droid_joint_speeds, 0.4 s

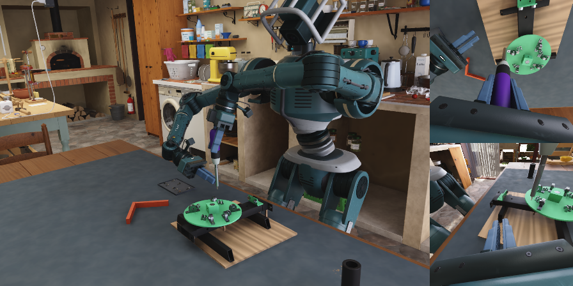R joints 55 59 -86 95 -35 60 -116, 365 -140 108, -25 89 -39, 92 33 18, 7. L joints 105 12 -98 105 -95 73 -112, 423 -53 258, 30 -15 -94, 46 89 0, 29. Torso joints 401. Base. Camera 1094 800 584, -60 -75 -28, -77 63 -5

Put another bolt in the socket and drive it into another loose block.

[0.24, 0.44, 0.00, 0.31, -0.78, 0.12, -0.27, 0.92, -0.07, 0.01, -0.08, -0.13, -0.06, -0.09, -0.14, 1.00, 0.000, 0.000, 0.000, 0.000]
